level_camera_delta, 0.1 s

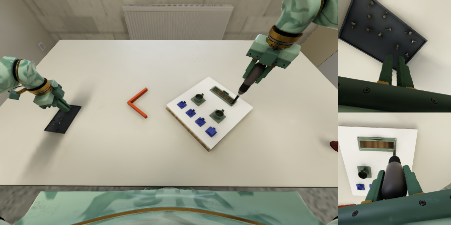R 296 303 338, 0 100 0, 82 0 -57, 34. L -481 473 322, 0 100 0, -23 0 97, 9. Base. Head 0 58. Camera 512, 0 85 53, 100 0 0

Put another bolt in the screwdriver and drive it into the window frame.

R500499500500500500466 L499507500500500500501 B500500500
